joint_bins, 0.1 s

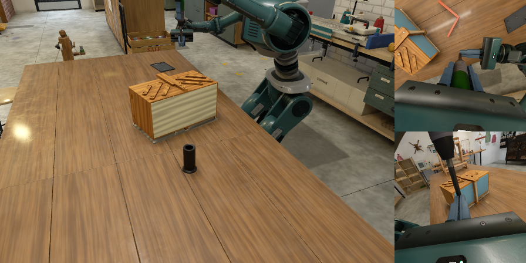R joints 41 54 -47 111 -46 43 -68, 430 -69 999, 9 99 -14, 100 -9 0, 1. L joints 116 1 -86 70 -67 102 53, 433 -60 1124, 0 0 -100, -34 -94 0, 31. Torso joints 348. Base. Camera 506 1301 1373, -9 -84 -53, -99 11 0

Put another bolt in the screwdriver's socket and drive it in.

128 128 128 128 128 128 128 0 128 128 128 128 128 128 128 3 128 128 128 128
